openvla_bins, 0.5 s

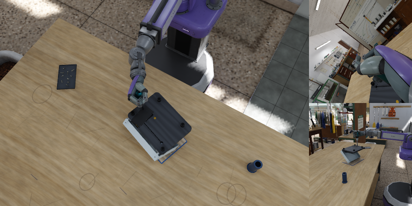R -23 9 1038, 67 66 -33, -74 64 -21, 0, tips 38 65 101, 19 32 74, 5 29 74, -8 25 71, -22 30 73. Base. Camera 1300, -2 -39 -92

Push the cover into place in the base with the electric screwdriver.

128 127 126 128 128 128 0 128 128 128 128 128 128 128 127 129 128 128 129 128 128 128 128 128 128
